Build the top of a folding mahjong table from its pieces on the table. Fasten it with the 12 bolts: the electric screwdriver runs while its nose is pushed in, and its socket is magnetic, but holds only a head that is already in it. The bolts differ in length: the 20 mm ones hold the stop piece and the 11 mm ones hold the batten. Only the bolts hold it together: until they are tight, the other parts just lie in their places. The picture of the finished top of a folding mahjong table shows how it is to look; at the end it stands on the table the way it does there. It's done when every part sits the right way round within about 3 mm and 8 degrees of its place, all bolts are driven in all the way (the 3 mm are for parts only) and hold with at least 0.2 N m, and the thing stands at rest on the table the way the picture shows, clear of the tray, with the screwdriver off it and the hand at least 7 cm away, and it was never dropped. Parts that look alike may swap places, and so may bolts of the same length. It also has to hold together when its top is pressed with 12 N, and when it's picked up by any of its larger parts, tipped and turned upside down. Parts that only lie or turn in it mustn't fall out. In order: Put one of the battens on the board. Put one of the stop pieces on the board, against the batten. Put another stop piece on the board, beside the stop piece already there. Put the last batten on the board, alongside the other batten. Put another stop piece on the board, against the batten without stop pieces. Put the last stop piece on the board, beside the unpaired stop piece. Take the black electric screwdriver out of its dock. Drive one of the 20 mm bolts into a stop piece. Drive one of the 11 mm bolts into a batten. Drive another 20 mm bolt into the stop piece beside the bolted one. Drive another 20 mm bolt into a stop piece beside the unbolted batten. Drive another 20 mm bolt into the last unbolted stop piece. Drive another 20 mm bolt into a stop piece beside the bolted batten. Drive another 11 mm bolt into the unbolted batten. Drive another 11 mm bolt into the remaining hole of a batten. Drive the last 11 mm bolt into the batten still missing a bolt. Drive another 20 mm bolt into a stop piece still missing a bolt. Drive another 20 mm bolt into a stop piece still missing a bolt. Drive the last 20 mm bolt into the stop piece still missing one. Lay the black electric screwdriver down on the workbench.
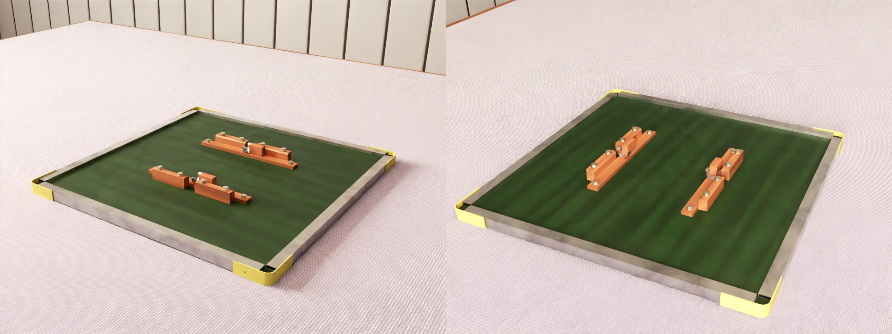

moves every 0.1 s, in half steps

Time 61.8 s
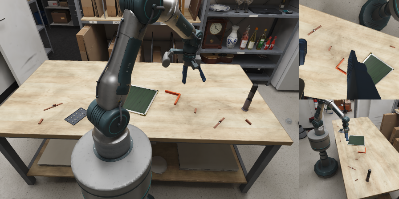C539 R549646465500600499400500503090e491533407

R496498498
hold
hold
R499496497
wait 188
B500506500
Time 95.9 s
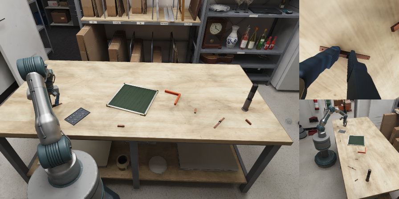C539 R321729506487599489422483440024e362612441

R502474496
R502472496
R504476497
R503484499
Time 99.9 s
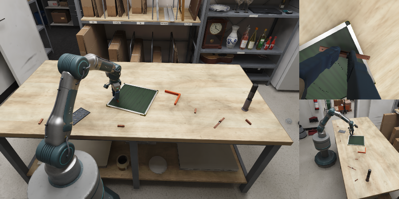C539 R438717524491599515458483589024e413606436

R605494515501544498500
R605496515501548498500
R606496516501552498500
R601498513501554498500
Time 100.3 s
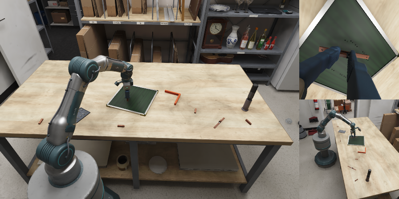C539 R461716527497599517493483598023e422611439

R595498513501556498500
R583498513501552498500
R572502512501546498500
R556510509501532498500
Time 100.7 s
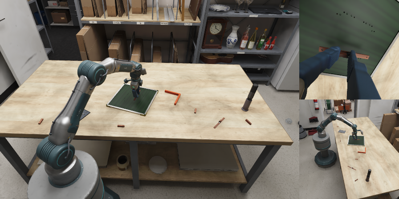C539 R478717530503599517529483594023e429618442

R540516505501516498500
R521518502501506498500
R507518499
R498510499
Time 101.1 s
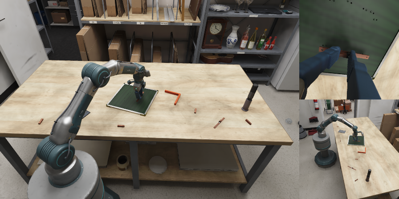C539 R483721531505599517533483593023e433622444

R498502499501500498500
hold
hold
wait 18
R496500494503500499500
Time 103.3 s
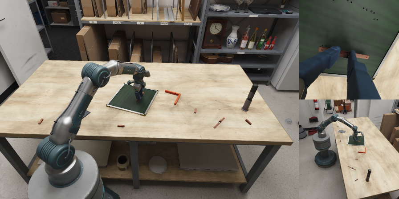C539 R483722531505598517533482593023e433622445

R496506491506502496500
R497508492509502496500
R498508495
R499510497
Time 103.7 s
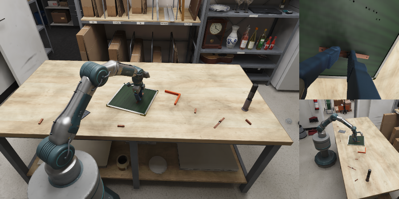C539 R482724530507597521533478592023e432620443

R498508499
R496504498
R497500496
R499500497
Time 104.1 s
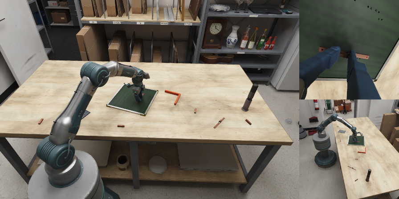C539 R482726530507597521533478592023e432620443

R498500499
R498502499
hold
R498502499
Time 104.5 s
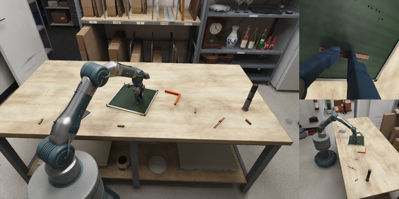C539 R482726530508597522533477592023e432620443

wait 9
R498500499
R499496502
R499496502497498501500
hold
hold
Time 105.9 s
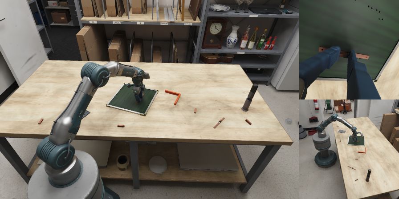C539 R482726530507598520532479592023e432621444

R499500502
R499502502
R499504502
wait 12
R499502502
R499498502
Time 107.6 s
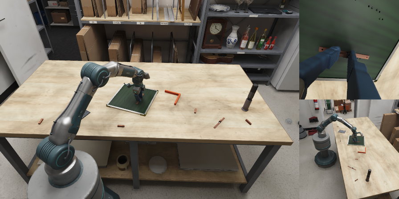C539 R482726530507598521533478592024e432621444

R499496502
hold
R499498502
R497500501
